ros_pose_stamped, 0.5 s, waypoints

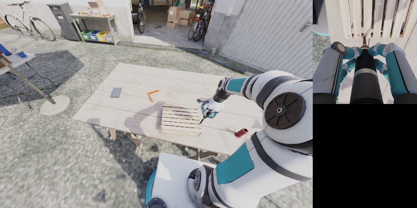R 481 -50 981, 1 2 -100, 68 -73 -1, 29, tips 0 -22 145, 22 -7 145, 13 19 145, -13 17 144, -21 -7 145. Base. Head 13 51. Camera 16 203 1578, 61 14 -78, 22 -97 0
pose: {position: {x: 0.4809, y: -0.0501, z: 0.9812}, orientation: {x: -0.930, y: -0.366, z: -0.007, w: 0.009}}
gripper: {position: 0.0286}
thumb: {thumb_x: 0.0000, thumb_y: -0.0223, thumb_z: 0.1451}
index: {index_x: 0.0220, index_y: -0.0066, index_z: 0.1451}
middle: {middle_x: 0.0129, middle_y: 0.0188, middle_z: 0.1446}
ring: {ring_x: -0.0134, ring_y: 0.0171, ring_z: 0.1441}
little: {little_x: -0.0205, little_y: -0.0071, little_z: 0.1449}
base: {forward: 0.0000, left: 0.0000, turn_left: 0.000}
head: {pan: 0.224, tilt: 0.893}

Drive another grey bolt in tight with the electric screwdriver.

pose: {position: {x: 0.4751, y: -0.0514, z: 0.9832}, orientation: {x: -0.930, y: -0.366, z: -0.007, w: 0.009}}
gripper: {position: 0.0140}
thumb: {thumb_x: 0.0030, thumb_y: 0.0036, thumb_z: 0.1282}
index: {index_x: -0.0160, index_y: 0.0104, index_z: 0.1111}
middle: {middle_x: -0.0093, middle_y: -0.0161, middle_z: 0.1106}
ring: {ring_x: 0.0094, ring_y: -0.0121, ring_z: 0.1148}
little: {little_x: 0.0116, little_y: 0.0024, little_z: 0.1209}
base: {forward: 0.0000, left: -0.0004, turn_left: 0.000}
